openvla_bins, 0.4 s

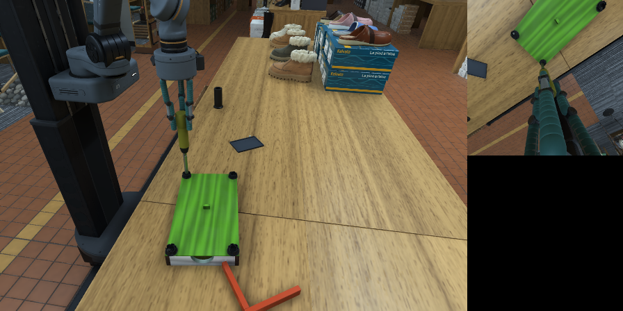R -145 -91 808, -1 84 55, -1 55 -84, 34. Base. Camera 610, 2 -82 -57

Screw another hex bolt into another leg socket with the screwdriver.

126 128 128 128 128 128 49 128 128 128
